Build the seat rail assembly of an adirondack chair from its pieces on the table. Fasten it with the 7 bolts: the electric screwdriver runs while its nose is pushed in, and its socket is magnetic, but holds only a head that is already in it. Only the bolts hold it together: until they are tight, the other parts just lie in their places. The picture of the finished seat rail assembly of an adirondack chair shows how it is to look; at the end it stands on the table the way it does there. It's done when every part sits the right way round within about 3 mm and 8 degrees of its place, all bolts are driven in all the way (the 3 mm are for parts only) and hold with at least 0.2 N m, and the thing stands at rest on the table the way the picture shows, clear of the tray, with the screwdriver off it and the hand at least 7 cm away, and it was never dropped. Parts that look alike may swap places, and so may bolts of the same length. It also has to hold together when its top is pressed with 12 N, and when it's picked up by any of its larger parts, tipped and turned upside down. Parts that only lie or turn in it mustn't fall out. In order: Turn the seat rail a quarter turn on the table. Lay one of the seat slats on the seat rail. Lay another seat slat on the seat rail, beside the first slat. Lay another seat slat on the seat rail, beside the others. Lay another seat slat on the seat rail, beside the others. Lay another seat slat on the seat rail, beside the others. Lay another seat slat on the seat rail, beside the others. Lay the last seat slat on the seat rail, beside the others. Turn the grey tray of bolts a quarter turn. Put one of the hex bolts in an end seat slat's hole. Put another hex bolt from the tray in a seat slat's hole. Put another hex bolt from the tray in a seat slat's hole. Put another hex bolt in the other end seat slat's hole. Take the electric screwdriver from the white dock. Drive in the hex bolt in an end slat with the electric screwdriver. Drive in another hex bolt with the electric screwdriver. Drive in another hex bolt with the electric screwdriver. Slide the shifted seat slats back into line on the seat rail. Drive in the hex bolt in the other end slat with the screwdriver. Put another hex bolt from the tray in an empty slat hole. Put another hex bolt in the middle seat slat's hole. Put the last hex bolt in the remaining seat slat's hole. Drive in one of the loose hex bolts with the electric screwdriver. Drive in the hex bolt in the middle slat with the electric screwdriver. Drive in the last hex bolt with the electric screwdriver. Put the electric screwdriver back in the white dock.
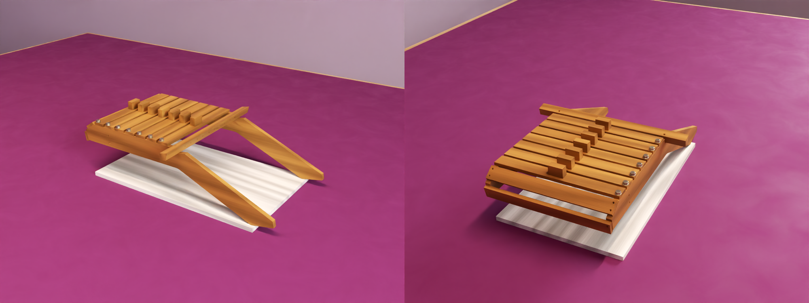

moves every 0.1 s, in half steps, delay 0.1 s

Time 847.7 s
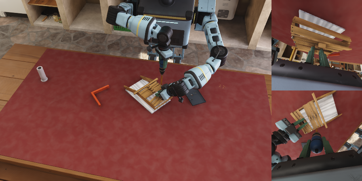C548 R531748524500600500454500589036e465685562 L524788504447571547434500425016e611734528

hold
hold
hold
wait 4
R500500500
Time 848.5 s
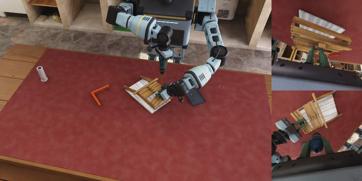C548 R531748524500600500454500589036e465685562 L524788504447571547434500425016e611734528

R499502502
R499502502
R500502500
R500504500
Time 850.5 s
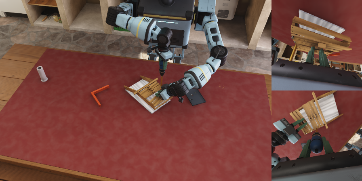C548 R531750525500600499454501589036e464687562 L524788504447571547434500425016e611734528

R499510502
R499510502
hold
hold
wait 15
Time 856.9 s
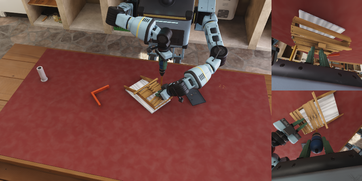C548 R531751525500600499454501589036e464687562 L524788504447571547434500425016e611734528

hold
hold
hold
hold
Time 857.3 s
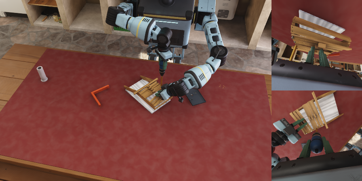C548 R531751525500600499454501589036e464687562 L524788504447571547434500425016e611734528

L500500500500502500500
L497500501500504500500
hold
L497500503500504500500
L495500503500506500500
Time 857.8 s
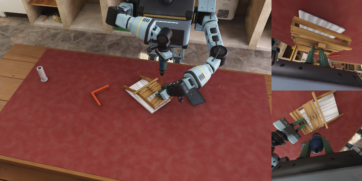C548 R531751525500600499454501589036e464687562 L524788505448571547433500425016e610734528

L494500505
L494500505502506501500
L494500506501506503500
L494500506499506502500
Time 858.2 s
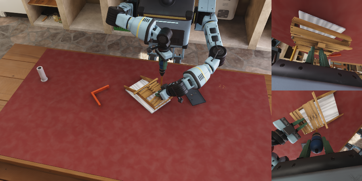C548 R532751525500600499454501589036e464687562 L524788505449571549431500427017e609734528

L493502508499506502500
L493502508502506501500
L493502508502506501500
L493502508502508501500
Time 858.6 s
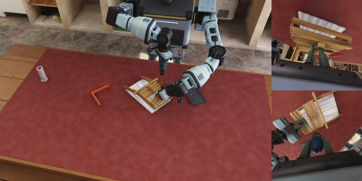C548 R532751525500600499454501589036e464687562 L524788505450571549430500429017e608734528

L491502510
L491502510501506503500
L490502512501508503500
hold
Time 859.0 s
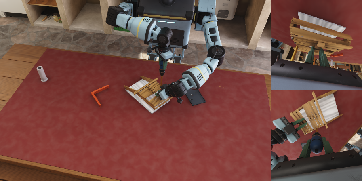C548 R532751525500600499454501589036e464687562 L524788505452572550428500431017e607734528

L490502514501506503500
L492502512501506503500
L493502510
hold
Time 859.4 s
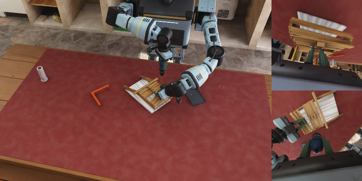C548 R531751525500600499454501589036e464687562 L523788505452572551426499433017e606734528

hold
hold
hold
hold
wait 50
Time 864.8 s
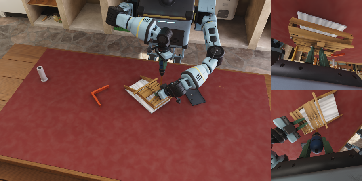C548 R531751525500600499454501589036e464687562 L523788506453571552426499433017e606734528

hold
hold
hold
hold
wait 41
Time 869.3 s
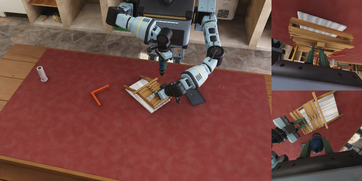C548 R531751525500600500454500589036e464687562 L523788506453571552426499433017e606734528

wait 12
L496500505
L494500506
hold
L493500508
L491500508
L491500510
hold
L491500510
hold
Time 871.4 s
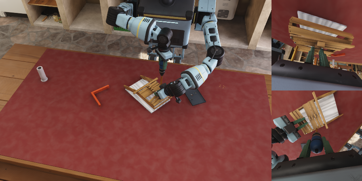C548 R531751525499600500454500589036e464687562 L523788506453572551426499433017e606734528

hold
hold
hold
hold
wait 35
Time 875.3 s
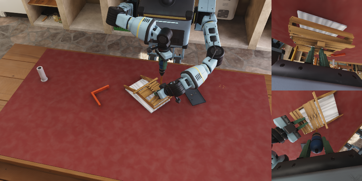C548 R531751525499600500454500589036e464687562 L522788506453571552426499433017e606734528

hold
hold
hold
hold
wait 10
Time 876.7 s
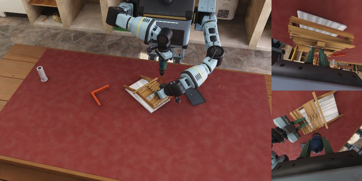C548 R531751525499600500454500589036e464687562 L522788506453571552426499433017e606734528

hold
hold
hold
hold
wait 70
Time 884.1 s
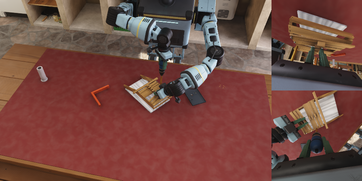C548 R531751525499600500454500589036e464687562 L522788507453571552426499433017e606734528

hold
hold
hold
hold
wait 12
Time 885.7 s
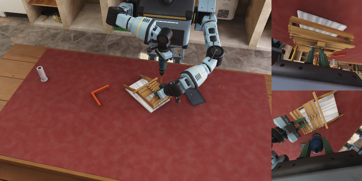C548 R531751525499600500454499589036e464687562 L522788507453571552426499433017e606734528

hold
hold
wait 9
L497502501502502501515
L499502502502502501513
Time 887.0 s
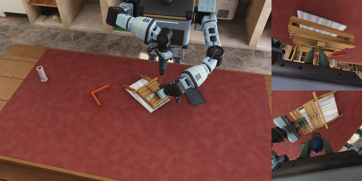C548 R531751525499600500454499589036e464687562 L522788507453571552426499433017e606734528

L501502498
hold
hold
hold
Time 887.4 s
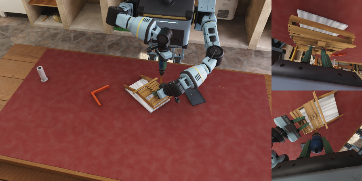C548 R531751525499600500454500589036e464687562 L522787507453571553425499434030e605734528

hold
L501494498
L501482498
L492478506500502500500
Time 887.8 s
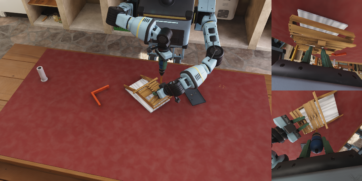C548 R531751525499600500454500589036e464687562 L522786507453571553425499434030e605734528

L481480521501506498500
L473486532501508498500
L471494533500510500500
L477504528502508501500e484496499
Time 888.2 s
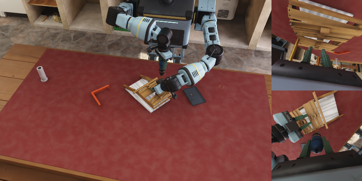C548 R531751525499600500454500589036e464687562 L518782512456571555422500437030e604732527

L483510520
L491510508500502500500
L497506501
hold
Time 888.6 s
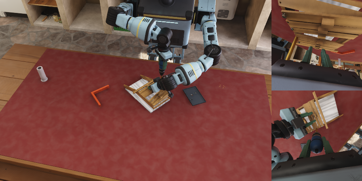C548 R531751525499600500454500589036e464687562 L515784516458571556420500440030e602732527

hold
hold
hold
hold
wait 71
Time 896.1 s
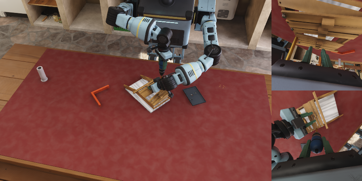C548 R531751525499600500454500589036e464687562 L515784516458571556420500440030e602732527

hold
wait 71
L499504497
L497512495
L497518495
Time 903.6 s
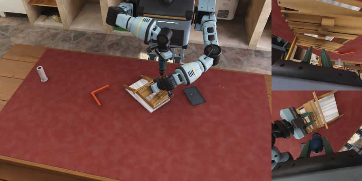C548 R531751525499600500454500589036e464687562 L515784516458571556420500440030e602732527

L499520497
L501516498
hold
hold
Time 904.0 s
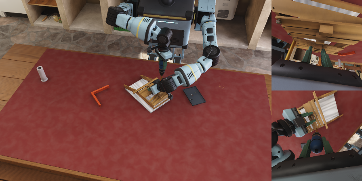C548 R531751525500600500454500589036e464687562 L515787516458571556420500440030e600734528

hold
L499502497502500501470
hold
L501502498500500500500
L499500497
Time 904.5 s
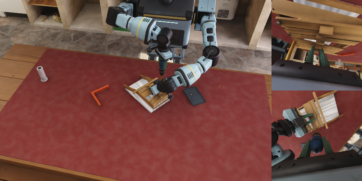C548 R531751525499600500454500589036e464687562 L515788516458570557420500440017e600734528

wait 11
L499500496500498500500
L502502494
L502502494500496500500
L502502492
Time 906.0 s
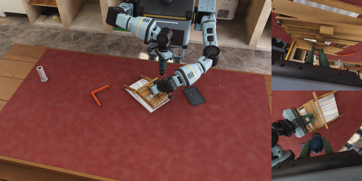C548 R531751525500600500454500589036e464687562 L515788516457571556420500439016e601734528

L503502490
L505502491500496500500
L505502489
hold
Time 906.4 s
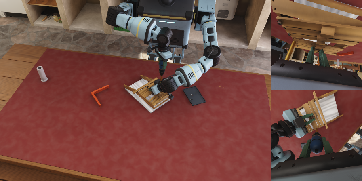C548 R531751525500600500454500589036e464687562 L515788516456571555422500438016e602734528

L505502491
hold
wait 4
L504502495
L501500498
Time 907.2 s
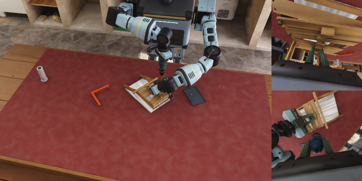C548 R531751525500600500454500589036e464687562 L515788516456570555422500438016e602734528

hold
hold
hold
hold
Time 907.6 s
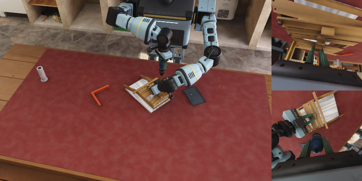C548 R531751525500600500454500589036e464687562 L515788516456571555422500437016e602734528

hold
hold
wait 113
L501502496
L502502494500498500500
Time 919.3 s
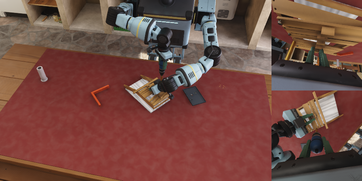C548 R531751525500600500454500589036e464687562 L515788516456571555422500437016e602734528

L504502495
L504502493
L506502494500498500500
L507502492
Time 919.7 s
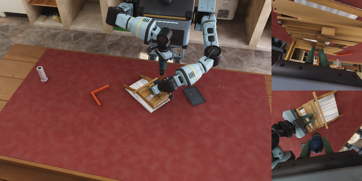C548 R531751525500600500454500589036e464687562 L515788516455571555422500437016e602734528

L507500490500496500500
hold
L507500490501498498500
hold
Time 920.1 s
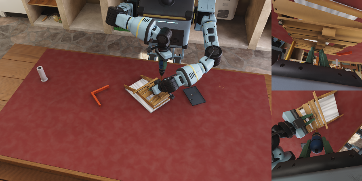C548 R531751525500600500454500589036e464687562 L515788515454570554424500436016e603734528

hold
hold
hold
hold
